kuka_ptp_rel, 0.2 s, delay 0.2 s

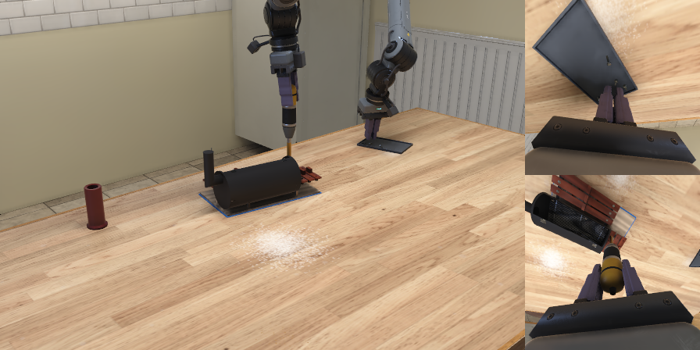R joints 69 45 -111 117 -57 -33 124, 331 -184 244, 10 6 -99, -50 87 0, 35. L joints 24 34 -77 74 -59 -40 -89, 236 245 32, -22 12 -97, -45 -89 -1, 8. Torso joints 666. Base. Camera 1435 -1183 647, -71 59 -38, 64 77 -1

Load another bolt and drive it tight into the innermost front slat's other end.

R: PTP_REL {A1 -0.07, A2 -0.01, A3 -0.03, A4 0.09, A5 0.01, A6 -0.13, A7 0.08}
R: GRIP(0.0)
L: GRIP(8.9)
